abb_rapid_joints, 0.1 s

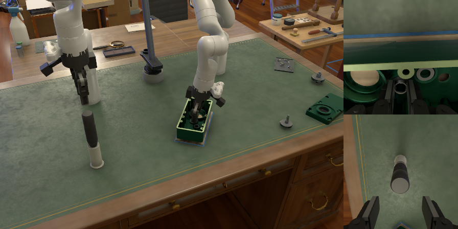R joints -15 16 -7 89 2 75 97, 475 -401 301, 0 0 -100, -100 0 0, 54. L joints 55 45 32 100 -41 49 -50, 422 19 52, -9 -12 -99, 75 -66 1, 16. Camera 1319 -482 829, -73 32 -60, 40 91 0
T_ROB_R: MoveAbsJ [-14.9,16.4,-7.1,88.5,2.3,75.3,97.4], vmax, fine, tool0;
T_ROB_R: g_MoveTo 54.2;
T_ROB_L: MoveAbsJ [55.2,44.5,31.8,100.1,-41.4,49.4,-49.8], vmax, fine, tool0;
T_ROB_L: g_MoveTo 16.0;

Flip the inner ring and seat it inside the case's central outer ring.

T_ROB_L: MoveAbsJ [63.2,45.4,36.6,100.8,-37.8,46.4,-58.5], vmax, fine, tool0;
T_ROB_L: g_MoveTo 0.5;
